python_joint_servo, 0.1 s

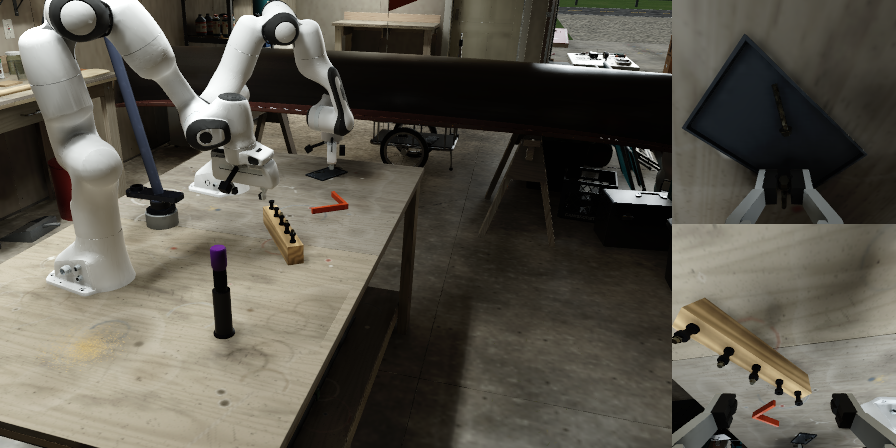R joints 56 -11 -12 161 10 22 -45, 342 -76 936, 3 17 -98, -99 15 0, 80. L joints -1 25 -34 147 47 18 -61, 365 650 797, 0 0 -100, -29 96 0, 11. Camera 1007 -1458 1511, -26 88 -40, 96 29 2
right.servo_j([0.980, -0.197, -0.209, 2.809, 0.166, 0.391, -0.791])
right.gripper.move(0.080)
left.servo_j([-0.015, 0.430, -0.585, 2.561, 0.825, 0.322, -1.067])
left.gripper.move(0.011)

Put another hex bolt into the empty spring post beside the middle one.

left.servo_j([0.100, 0.383, -0.650, 2.605, 0.739, 0.364, -0.927])
left.gripper.move(0.000)
